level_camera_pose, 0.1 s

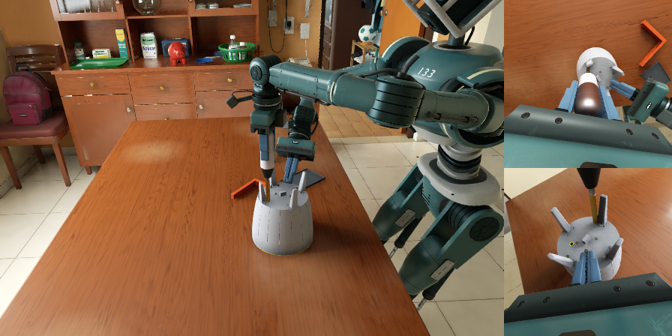R 91 550 935, -28 64 -72, -93 0 36, 2. L 29 421 854, 1 100 0, 35 -1 94, 36. Base. Camera 716, -1 48 88, 100 3 0
R523637484472564428407500536002 L507605463501600500535499594036 B500500500

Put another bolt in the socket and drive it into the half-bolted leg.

R523639483472564428407500536000 L507605463501600500535500594000
